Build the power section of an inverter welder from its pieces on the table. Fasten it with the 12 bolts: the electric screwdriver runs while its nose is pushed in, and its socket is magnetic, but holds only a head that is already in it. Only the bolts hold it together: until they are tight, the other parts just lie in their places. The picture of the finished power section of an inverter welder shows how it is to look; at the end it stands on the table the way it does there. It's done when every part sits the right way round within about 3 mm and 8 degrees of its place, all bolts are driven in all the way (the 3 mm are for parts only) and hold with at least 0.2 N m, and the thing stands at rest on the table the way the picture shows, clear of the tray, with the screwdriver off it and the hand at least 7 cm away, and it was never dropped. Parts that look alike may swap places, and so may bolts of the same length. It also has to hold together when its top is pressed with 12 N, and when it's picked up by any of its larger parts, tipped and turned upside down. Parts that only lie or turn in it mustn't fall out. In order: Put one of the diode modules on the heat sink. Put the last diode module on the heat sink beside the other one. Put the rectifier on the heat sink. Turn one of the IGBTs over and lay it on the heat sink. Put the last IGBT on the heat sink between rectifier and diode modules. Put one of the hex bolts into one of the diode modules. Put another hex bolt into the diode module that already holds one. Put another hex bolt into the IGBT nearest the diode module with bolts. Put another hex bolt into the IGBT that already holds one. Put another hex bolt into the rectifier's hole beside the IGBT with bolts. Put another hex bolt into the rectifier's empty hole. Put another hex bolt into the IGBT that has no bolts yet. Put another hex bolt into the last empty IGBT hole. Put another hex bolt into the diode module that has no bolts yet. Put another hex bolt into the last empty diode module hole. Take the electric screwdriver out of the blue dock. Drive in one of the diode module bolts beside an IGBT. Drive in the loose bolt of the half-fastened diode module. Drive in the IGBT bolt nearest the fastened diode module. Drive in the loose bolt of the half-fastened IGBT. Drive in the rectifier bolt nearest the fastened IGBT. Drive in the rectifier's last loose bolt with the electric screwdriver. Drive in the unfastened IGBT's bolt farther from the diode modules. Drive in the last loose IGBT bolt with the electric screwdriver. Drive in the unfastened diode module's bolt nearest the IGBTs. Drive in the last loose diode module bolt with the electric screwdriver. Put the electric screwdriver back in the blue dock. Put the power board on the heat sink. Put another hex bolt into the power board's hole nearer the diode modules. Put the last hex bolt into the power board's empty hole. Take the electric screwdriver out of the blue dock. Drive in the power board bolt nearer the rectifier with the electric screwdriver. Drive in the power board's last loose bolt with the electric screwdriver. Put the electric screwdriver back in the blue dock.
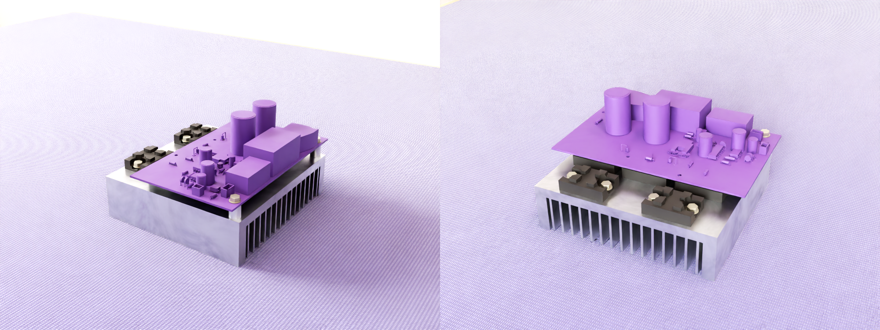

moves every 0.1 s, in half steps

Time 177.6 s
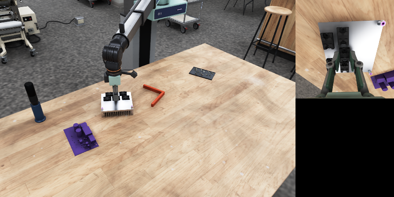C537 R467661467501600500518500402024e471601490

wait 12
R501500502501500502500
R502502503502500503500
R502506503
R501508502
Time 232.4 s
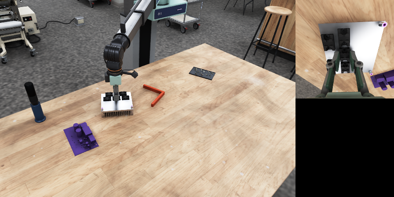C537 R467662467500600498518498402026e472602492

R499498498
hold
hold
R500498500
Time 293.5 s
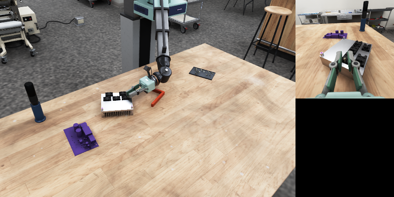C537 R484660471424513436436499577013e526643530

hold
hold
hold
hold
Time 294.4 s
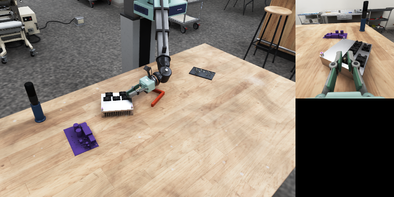C537 R484660471424513436436499577013e526643530

hold
hold
hold
hold
hold
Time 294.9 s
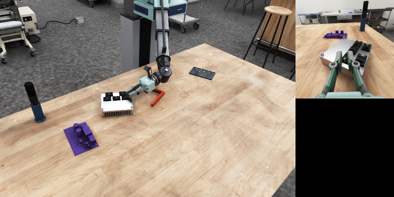C537 R484660471424513436436499577013e526643530

hold
hold
R500494500
R500484500
R506468506502500499487
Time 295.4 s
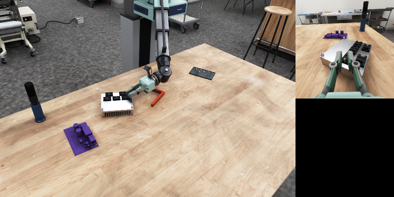C537 R484659471424513436436500577013e526642530

R518452515504502495500
R539448533509504488500
R565458558518506479500
R587474577523506471500
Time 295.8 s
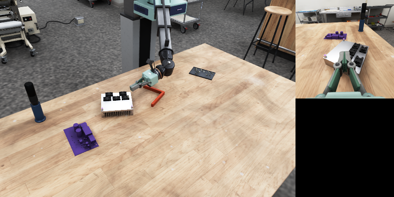C537 R489652475424520438437500578000e530632534

R606490590527508466500
R615498594528508464500
R619502596527510462500
R620502598528510461500
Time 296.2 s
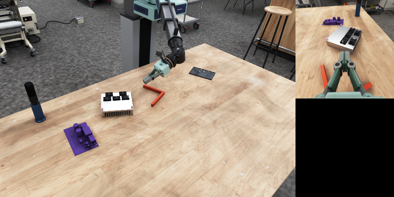C537 R504651488426539445440500580000e543620544

R619502601527510459500
R616504600527508459500
R613506602526508460500
R612508600526508460500
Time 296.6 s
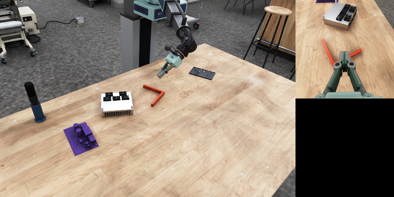C537 R524651506436564457444500583000e554609553

R614508601526510460500
R617506602527510459500
R619504601526510457500
R618504599525510458500
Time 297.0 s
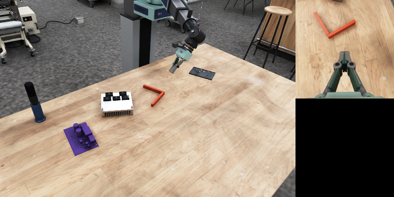C537 R542652522450581470449500586000e562601562

R619506601524510457500
R619506601524510457500
R621504604524510457500
R621500604522510458500
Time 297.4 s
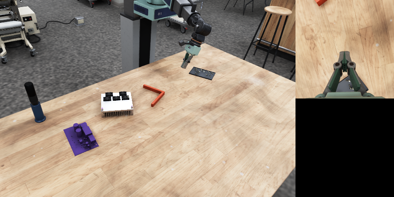C537 R560653538469594483453500588000e569596570

R623498603522510458500
R616504595520508459500
R604518586520508461500
R582540568515506469500
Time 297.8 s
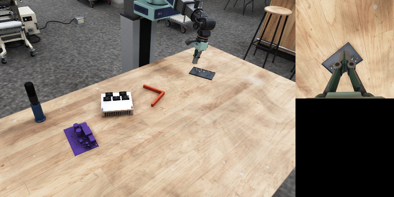C537 R576653551487599493457501590000e574594578

R558560545511506478500
R534568524507504487500
R515562510
R505544504
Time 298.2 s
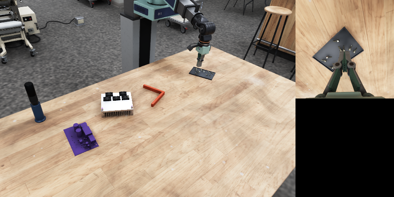C537 R586663559499600499459500591000e575601581

R501526502
R500512500
hold
hold
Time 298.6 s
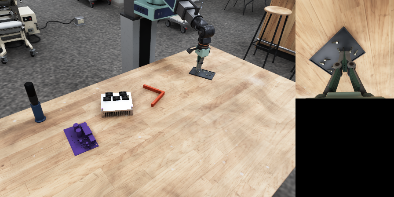C537 R586667559499600500459500591000e575604581

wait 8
R499502498
R498508497
R498512497499500498500
R499514498
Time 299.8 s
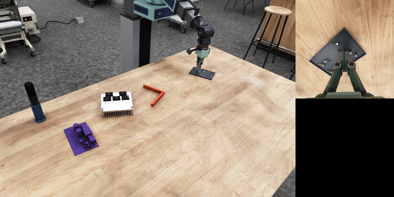C537 R586668559500600499459500591000e575605581

R500512500
R500512500
R500512500
R500512500
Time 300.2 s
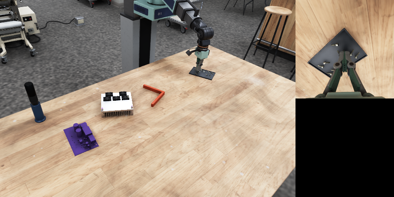C537 R586670559500600499459501591000e575606581

R500512500
R500512500
R500500500
hold
